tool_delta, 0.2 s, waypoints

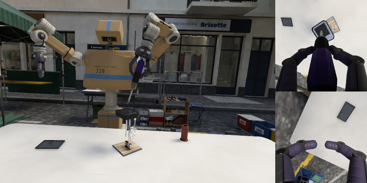R -568 60 827, 0 100 0, 46 0 -89, 14, tips 0 -16 130, 0 15 130. L -3 17 732, -27 96 -6, 95 28 12, 27, tips 0 23 146, 0 -20 146. Base. Camera 409, 1 14 99, 100 -4 0

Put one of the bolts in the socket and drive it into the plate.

R500499500500500500501i500499500 L501500503500500500485t500474490i500537480 B500500500
